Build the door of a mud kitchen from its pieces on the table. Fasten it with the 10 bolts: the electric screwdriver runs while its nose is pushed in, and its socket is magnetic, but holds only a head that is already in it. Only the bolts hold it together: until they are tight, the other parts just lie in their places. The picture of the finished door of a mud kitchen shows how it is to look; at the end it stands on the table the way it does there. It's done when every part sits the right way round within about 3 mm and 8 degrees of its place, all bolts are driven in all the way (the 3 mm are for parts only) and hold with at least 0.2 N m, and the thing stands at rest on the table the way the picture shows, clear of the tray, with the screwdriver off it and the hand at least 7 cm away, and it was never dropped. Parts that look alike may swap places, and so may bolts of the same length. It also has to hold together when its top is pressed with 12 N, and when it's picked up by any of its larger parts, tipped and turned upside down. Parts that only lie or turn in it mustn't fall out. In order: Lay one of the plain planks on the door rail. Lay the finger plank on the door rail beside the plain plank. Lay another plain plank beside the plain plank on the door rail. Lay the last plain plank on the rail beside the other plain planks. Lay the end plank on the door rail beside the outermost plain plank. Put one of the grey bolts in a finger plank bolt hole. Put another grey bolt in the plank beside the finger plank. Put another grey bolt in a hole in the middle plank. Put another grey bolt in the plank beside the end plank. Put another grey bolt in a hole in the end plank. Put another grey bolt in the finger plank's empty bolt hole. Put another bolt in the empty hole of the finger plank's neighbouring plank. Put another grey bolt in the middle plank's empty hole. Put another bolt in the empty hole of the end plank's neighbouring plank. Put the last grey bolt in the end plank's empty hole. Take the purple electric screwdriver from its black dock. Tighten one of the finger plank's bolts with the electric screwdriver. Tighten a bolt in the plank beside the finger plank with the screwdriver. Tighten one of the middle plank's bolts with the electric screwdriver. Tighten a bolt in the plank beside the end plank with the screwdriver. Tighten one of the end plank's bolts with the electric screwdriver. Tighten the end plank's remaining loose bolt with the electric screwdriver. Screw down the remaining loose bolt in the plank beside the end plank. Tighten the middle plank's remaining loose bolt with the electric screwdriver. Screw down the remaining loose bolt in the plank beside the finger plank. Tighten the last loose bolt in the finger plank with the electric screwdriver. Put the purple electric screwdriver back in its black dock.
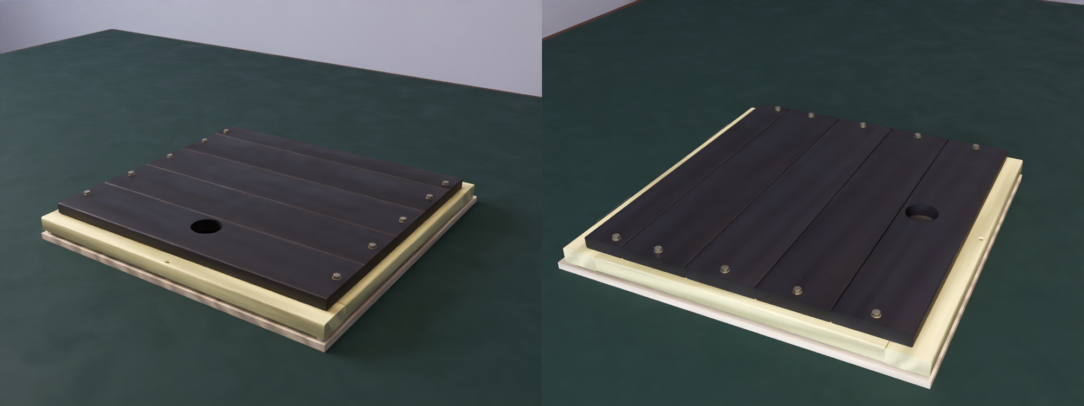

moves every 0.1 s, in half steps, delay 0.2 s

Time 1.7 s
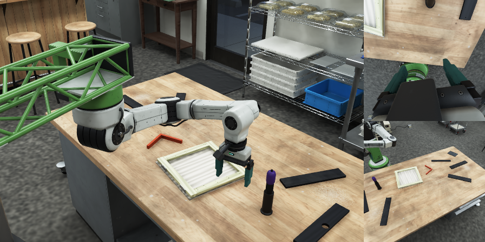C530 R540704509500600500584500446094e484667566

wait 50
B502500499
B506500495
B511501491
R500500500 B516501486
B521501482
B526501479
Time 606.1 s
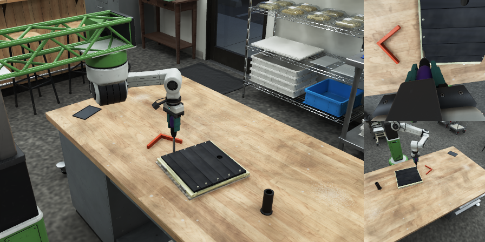C530 R486727633500600500563500423035e405674644

hold
hold
R501502502
R499502503
hold
hold
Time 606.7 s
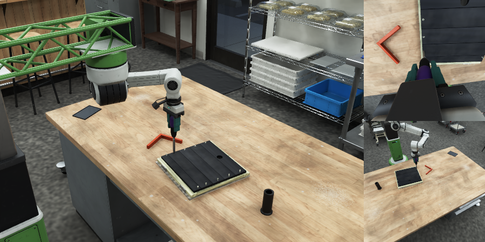C530 R486727633500600500563500423035e405674644

R499502498
R499502496
hold
R501502497
R504502499
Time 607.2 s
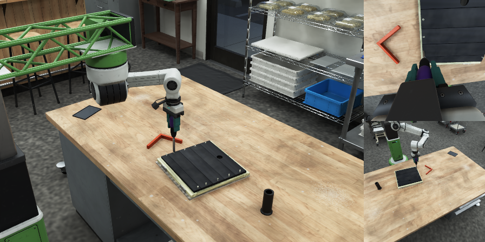C530 R486727633500600500563500423035e404674644

R504502500
R503502503
R500502504
hold
R497502503
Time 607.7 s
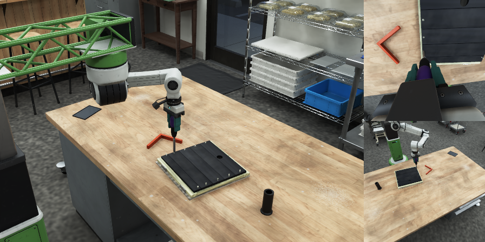C530 R487727633500600500563500423035e405674644

R496502501
hold
R499504498
R501504497
hold
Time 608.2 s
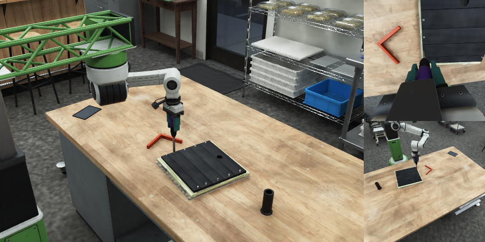C530 R486727633501600500563499423035e404675644

hold
hold
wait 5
R500504500
R499506498
R499508498
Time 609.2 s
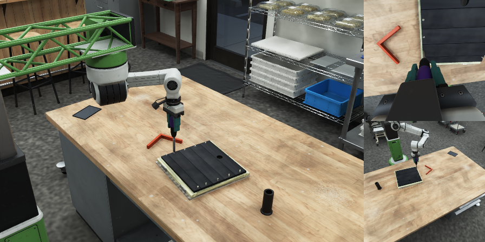C530 R486727633500600500563500423035e405675644

R499510498
R500512500
R500512500
R500512500
hold
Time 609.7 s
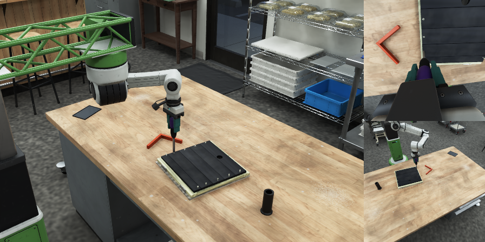C530 R486729633500600500563500423035e405675643

hold
hold
hold
R500510500
hold
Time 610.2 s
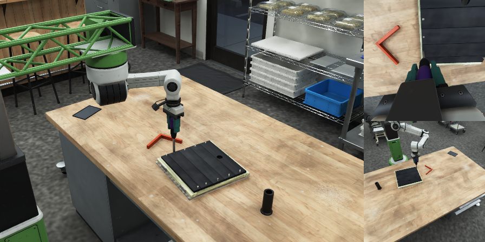C530 R486729633500600500563500423035e405676643

hold
hold
hold
hold
hold
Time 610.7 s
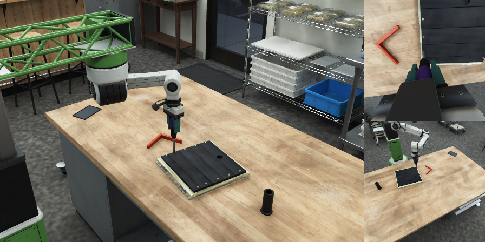C530 R486729633500600500563500423035e405676643

hold
hold
hold
hold
hold
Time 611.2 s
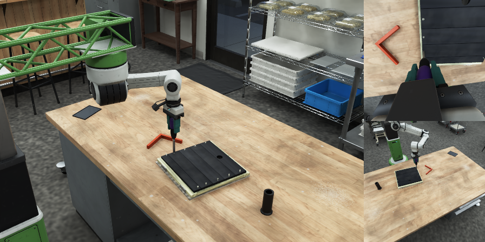C530 R486729633500600500563500423035e405676643

Re500496500
hold
hold
R500508500
hold
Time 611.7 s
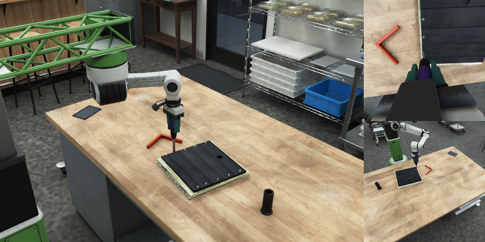C530 R486729633500600500563500423035e405675643

R500508500
hold
hold
hold
hold
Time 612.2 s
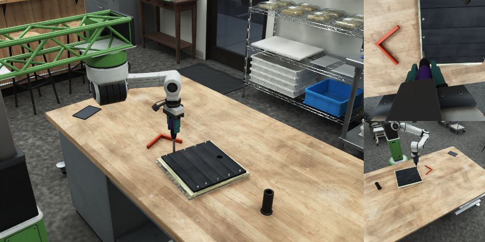C530 R486730633500600500563500423035e405675643

hold
hold
R500508500
hold
hold
